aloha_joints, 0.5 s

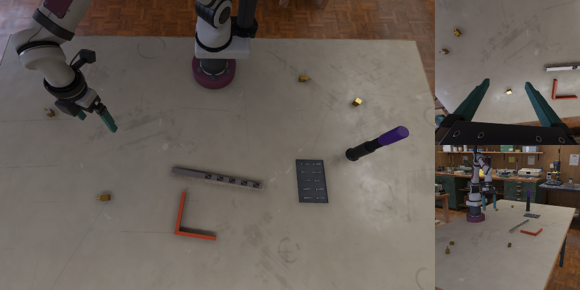R joints 43 22 91 -19 69 -41, 324 -299 231, 9 -9 -99, 35 93 -5, 80. Camera 559 9 781, -30 1 -95, -1 100 1
[0.746, 0.388, 1.594, -0.336, 1.211, -0.716, 1.00]

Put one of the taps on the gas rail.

[0.952, 0.513, 1.617, -0.249, 0.878, -0.463, 1.00]
